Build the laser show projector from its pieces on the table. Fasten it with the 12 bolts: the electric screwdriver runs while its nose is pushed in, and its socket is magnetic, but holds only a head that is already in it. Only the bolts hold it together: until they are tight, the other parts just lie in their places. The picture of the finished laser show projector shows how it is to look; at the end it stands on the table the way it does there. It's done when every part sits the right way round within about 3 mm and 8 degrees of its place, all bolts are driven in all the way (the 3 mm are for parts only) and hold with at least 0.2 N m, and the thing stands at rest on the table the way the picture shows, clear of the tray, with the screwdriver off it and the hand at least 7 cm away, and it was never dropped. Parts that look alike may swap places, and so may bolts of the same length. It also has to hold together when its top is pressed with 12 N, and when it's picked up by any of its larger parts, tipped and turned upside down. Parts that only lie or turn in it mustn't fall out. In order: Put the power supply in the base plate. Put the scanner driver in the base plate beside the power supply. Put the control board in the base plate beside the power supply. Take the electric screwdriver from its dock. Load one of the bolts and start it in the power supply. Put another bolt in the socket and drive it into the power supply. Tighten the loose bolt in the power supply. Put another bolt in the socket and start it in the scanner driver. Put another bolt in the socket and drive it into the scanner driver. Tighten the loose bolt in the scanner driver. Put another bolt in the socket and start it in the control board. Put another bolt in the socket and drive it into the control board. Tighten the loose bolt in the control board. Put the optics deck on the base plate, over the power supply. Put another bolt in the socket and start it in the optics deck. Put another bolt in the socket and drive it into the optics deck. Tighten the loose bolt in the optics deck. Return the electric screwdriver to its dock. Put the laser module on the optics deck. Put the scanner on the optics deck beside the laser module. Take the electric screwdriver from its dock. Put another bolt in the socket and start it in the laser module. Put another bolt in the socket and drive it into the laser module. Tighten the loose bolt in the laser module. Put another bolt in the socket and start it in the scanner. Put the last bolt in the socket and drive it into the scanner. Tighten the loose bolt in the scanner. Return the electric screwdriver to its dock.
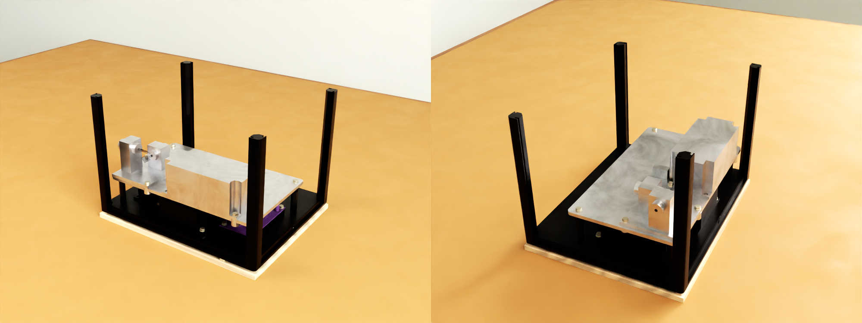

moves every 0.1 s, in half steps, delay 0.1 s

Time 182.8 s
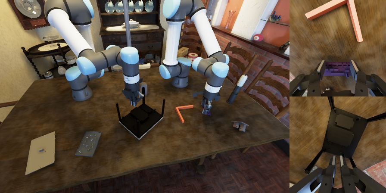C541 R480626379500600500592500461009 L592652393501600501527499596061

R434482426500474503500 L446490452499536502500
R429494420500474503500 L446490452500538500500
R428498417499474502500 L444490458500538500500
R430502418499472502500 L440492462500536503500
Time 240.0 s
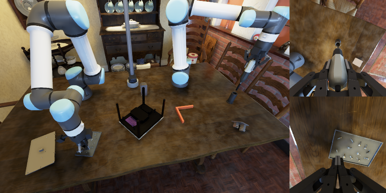C541 R426660332503600501481500598000 L662598433499600500550500413032

R502500501
R506502502500500503500
R509502502
R512504502500500503500
R513504503500498503514
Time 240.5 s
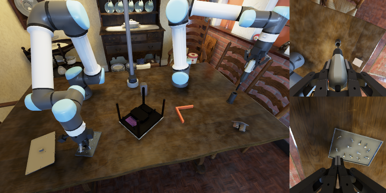C541 R427660333501600501481500598000 L662598433499600500550500413032

R512502504500498503510
R509502502499500502500
hold
hold
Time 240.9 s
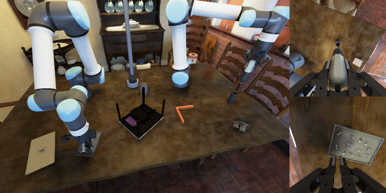C541 R429661333500600500480499598010 L662598433499600500550500413032

hold
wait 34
R498500499500498500500
R494504498501492498500
R488512496501486498500
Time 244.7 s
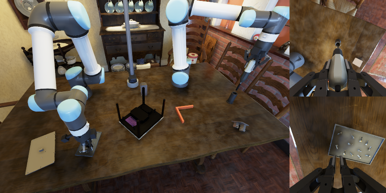C541 R429661333500600500479500598010 L662598433499600500550500413032

R484518495500482497500
R484520495501480496500
R490516497
R496512499500496500500
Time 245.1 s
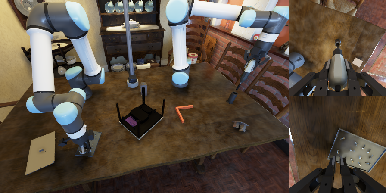C541 R426665332502600502467499594010 L662598433499600500550500413032

R500508500500498500500
R500508500
R500506500
R500504500
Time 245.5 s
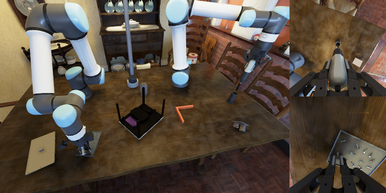C541 R426667332502600502466499594010 L662598433499600500550500413032

R501504498
R500504500
R500502500
hold
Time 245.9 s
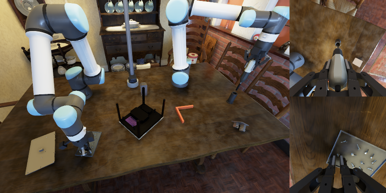C541 R426667332502600502466499594010 L662598433499600500550500413032

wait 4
R500502500
R500502500500500500490
hold
hold
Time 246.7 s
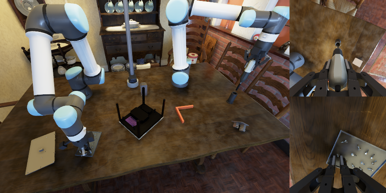C541 R426668332502600502466499594002 L662598433499600500550500413032

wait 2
R500498500
R500492500
R501480498
R501472498
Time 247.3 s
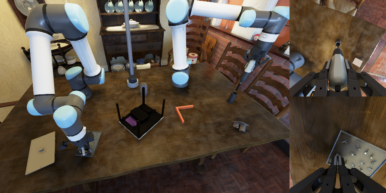C541 R426666332502600502466499594002 L662598433499600500550500413032

R501466498
R500470500
hold
hold
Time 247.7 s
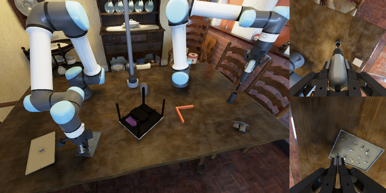C541 R426660332502600502466499594002 L662598433499600500550500413032

hold
hold
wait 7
R500498503502502501500 L493496499500502500500
R499496507503506503500 L478496495500504500500
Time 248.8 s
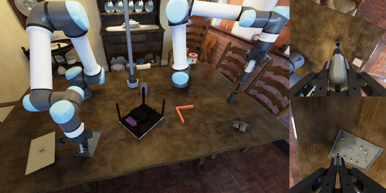C541 R426660332502600502466499594002 L661598433499600500549500413032

R500494513508510506500 L456492491500508500500
R502492520515516510500 L430488488500512500500
R504490524520522511500 L412486485500516500500
R505488529523526513500 L399486483500518500500
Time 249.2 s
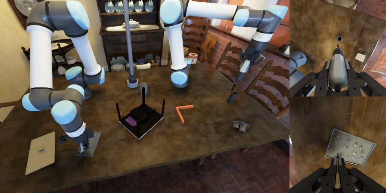C541 R426658336497599511478488597002 L647596430500600500542500409032

R505488529523526513500 L394486482500518500500
R505488529524526514500 L394486482499518502500
R505488529524528514500 L395486480499518502500
R505488529524528514500 L393486480500518503500
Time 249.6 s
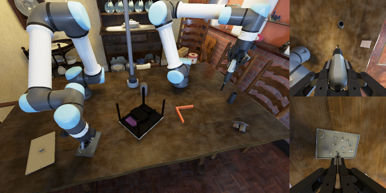C541 R427656342491595529500471596002 L625594426500600500529500404032

R503488528523526513500 L396486483500518503500
R506490528523526513500 L397488481499520502500
R506488528523528513500 L396488483499520502500
R505488529526528513500 L393486483499518502500
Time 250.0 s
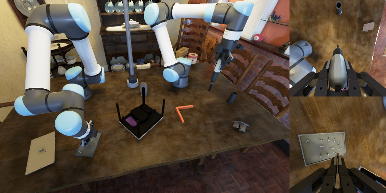C541 R428653349489588546522457588002 L602592422500600500515500401032

R506488528524526512500 L394486482500518503500
R506488528524526512500 L395486480500518503500
R504488527523528513500 L398486480499518502500
R505488529524528514500 L395486480499520502500
